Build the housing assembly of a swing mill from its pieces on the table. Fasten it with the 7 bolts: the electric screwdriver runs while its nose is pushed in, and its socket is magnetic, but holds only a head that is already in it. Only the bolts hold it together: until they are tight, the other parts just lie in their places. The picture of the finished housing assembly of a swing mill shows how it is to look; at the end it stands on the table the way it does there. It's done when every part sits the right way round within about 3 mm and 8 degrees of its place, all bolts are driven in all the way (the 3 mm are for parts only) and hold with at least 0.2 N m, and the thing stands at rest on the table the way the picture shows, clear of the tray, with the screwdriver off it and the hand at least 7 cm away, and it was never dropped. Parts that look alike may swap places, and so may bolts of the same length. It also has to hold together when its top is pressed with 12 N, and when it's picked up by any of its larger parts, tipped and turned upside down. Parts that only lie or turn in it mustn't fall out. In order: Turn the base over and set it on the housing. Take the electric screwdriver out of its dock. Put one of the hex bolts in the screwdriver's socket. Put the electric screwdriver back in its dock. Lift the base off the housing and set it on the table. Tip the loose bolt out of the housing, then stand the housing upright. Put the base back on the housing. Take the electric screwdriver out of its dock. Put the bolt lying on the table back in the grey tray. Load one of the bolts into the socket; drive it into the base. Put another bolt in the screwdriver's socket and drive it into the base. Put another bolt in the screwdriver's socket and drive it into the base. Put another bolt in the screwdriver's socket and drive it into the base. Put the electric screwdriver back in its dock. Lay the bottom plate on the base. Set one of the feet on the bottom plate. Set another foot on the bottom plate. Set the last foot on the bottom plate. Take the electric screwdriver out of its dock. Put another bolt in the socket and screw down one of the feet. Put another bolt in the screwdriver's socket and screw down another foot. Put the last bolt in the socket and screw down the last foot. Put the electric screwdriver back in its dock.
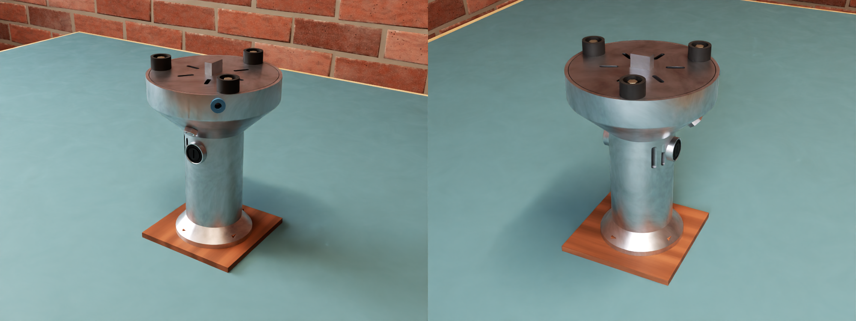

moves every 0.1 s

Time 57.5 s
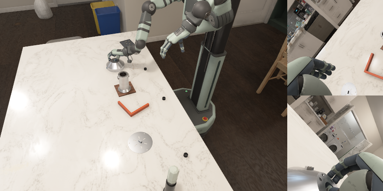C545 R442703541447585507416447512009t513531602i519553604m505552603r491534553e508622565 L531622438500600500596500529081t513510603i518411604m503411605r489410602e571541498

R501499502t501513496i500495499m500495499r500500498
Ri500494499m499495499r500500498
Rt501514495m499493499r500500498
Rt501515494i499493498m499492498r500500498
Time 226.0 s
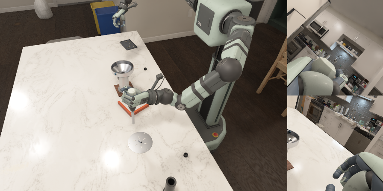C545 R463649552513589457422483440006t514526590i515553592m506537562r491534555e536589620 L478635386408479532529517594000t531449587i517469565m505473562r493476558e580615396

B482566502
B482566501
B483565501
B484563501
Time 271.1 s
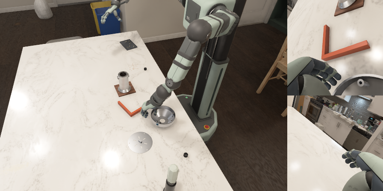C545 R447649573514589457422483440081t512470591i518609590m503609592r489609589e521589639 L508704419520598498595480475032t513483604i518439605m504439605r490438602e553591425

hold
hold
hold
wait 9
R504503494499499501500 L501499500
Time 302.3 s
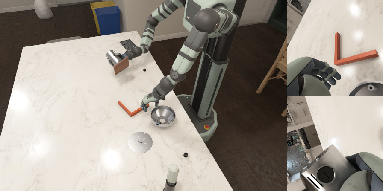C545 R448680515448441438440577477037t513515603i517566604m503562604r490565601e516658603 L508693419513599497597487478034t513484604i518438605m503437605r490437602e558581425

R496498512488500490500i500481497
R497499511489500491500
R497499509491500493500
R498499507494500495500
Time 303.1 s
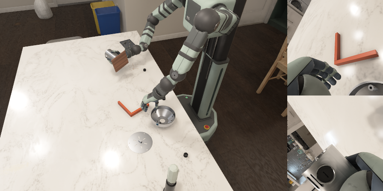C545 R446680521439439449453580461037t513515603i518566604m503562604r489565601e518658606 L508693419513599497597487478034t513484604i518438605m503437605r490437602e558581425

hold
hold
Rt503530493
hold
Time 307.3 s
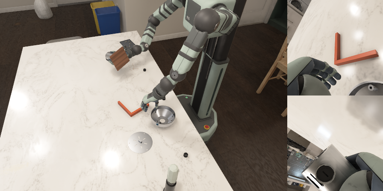C545 R445682521424444467473574438037t513515603i518566604m503562604r490565601e519659606 L508693419513599497597487478034t513484604i518438605m503437605r490437602e558581425

R501500500487500489500
R501499501487500489500
R501499501487500490500e505505500
R501499500487500490500
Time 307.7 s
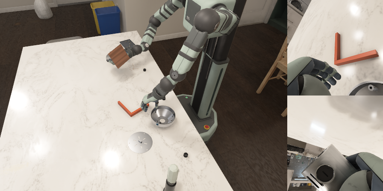C545 R445682522416451476483565426037t513515603i518566604m503562604r490565601e521661606 L508693419513599497597487478034t513484604i518438605m503437605r490437602e558581425

R502500500487500489500
R502500500487500489500r500494500
R501501500487500490500
R501501500487500489500
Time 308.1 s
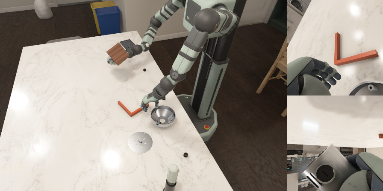C545 R445683522408463486494549413037t514515603i518566604m503562604r489565601e523662606 L508693419513599497597487478034t513484604i518438605m503437605r490437602e558581425

R501501500487500489500
R501502500487500489500
R501502500487500490500
R502501500487500490500
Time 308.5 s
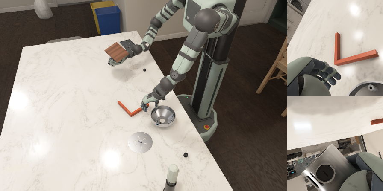C545 R445685522404474491500534406037t514515603i518566604m503562604r489565601e524663606 L508693419513599497597487478034t513484604i518438605m503437605r490437602e558581425

R502500500487500489500t501530492r500493499
R502500500488500489500
R502500500488500490500t500530492
R501499500487500490500
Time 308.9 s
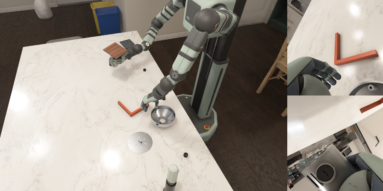C545 R445686521401491495504512401037t514515603i518566604m503562604r489564601e525664606 L508693419513599497597487478034t513484604i518438605m503437605r490437602e558581425

R501499500487500489500
R502499500487500490500e505504499
R502499500487500490500
R502499499487500489500
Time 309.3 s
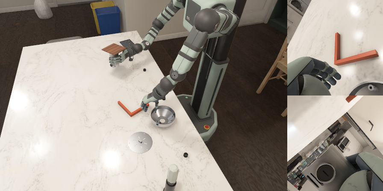C545 R446686521400506495504491400037t514515603i518566604m503562604r489564601e527666606 L508693419513599497597487478034t513484604i518438605m503437605r490437602e558581425

R501499500487500489500
R502499500487500490500
R502498499487500490500
R502499499487500490500
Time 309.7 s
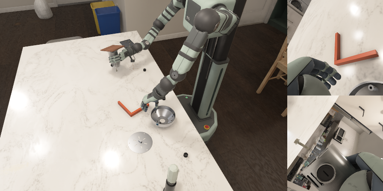C545 R446687520403521493501471404037t514515603i518566604m503562604r489564601e529667606 L508693419513599497597487478034t513484604i518438605m503437605r490437602e558581425

R502499500488500490500t499529492
R502499500489500491500
R502498500490500492500
R502499500493500494500
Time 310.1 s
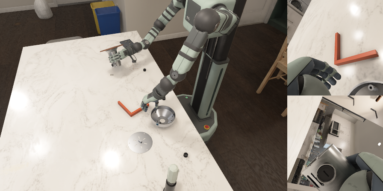C545 R447687520406533488496456410037t514515603i518566604m503562604r489564601e530667606 L508693419513599497597487478034t513484604i518438605m503437605r490437602e558581425

R501498501496500496500
hold
R501499501r501493499
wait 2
Ri499481496
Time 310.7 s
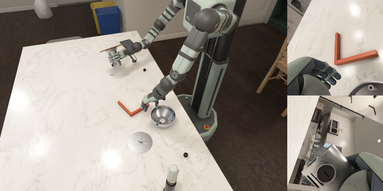C545 R447688520407535487495454411037t514515603i518566604m503562604r490564601e530667607 L508693419513599497597487478034t513484604i518438605m503437605r490437602e558581425

hold
hold
Ri500482497
hold
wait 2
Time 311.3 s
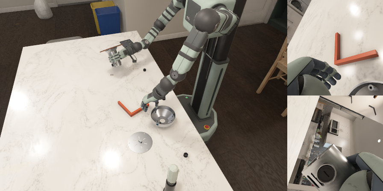C545 R447688520407535487495454411037t514514603i517565604m503562604r490564602e530667607 L508693419513599497597487478034t513484604i518438605m503437605r490437602e558581425

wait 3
Rt498530492
hold
hold
Rt499530493
Rt500530493
hold
hold
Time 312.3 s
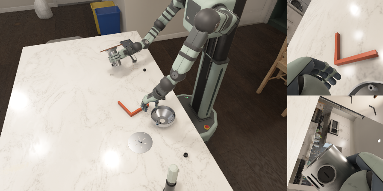C545 R447688520407535487495454411037t513514603i517565604m503562604r490564602e530667607 L508693419513599497597487478034t513484604i518438605m503437605r490437602e558581425

Rt500531492
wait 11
Rt501530492r500493498
hold
hold
Rt500530493
hold
hold
hold
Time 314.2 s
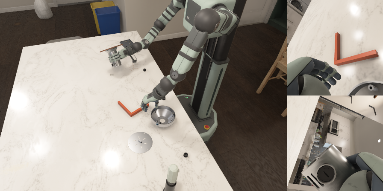C545 R447688520407535487495454411037t513514603i517565604m504561604r489564601e530667607 L508693419513599497597487478034t513484604i518438605m503437605r490437602e558581425

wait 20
Rm501489496
hold
hold
hold
Rm500490496
hold
hold
hold
hold
hold
hold
hold
hold
hold
hold
hold
hold
R501498501501500502500
R501497501505500505500
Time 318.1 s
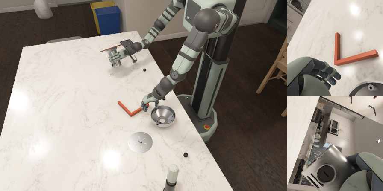C545 R447687520407534487495455411037t513514603i517565604m504562604r489564601e530667607 L508693419513599497597487478034t513484604i518438605m503437605r490437602e558581425

R501497501509500507500
R500496502512500509500
R500496502514500511500
R499497502514500512500t501530492e498499498
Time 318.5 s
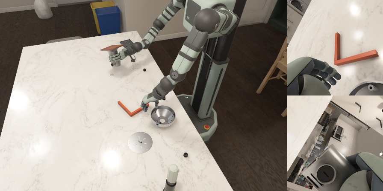C545 R446686520403522492501471404037t513514603i517565604m504562604r489564601e528666607 L508693419513599497597487478034t513484604i518438605m503437605r490437602e558581425

R500498502513500511500
R500499502513500510500
R500499502514500511500t500530493
R500499502514500511500
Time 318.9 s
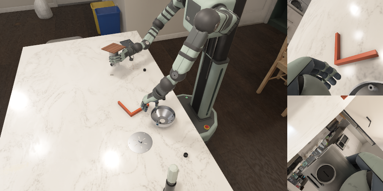C545 R446685521400506495504492400037t513515603i517565604m504562604r489564601e528666607 L508693419513599497597487478034t513484604i518438605m503437605r490437602e558581425

R500498502513500511500
R500498502513500511500
R499498502513500511500m501490497
R499498502514500510500
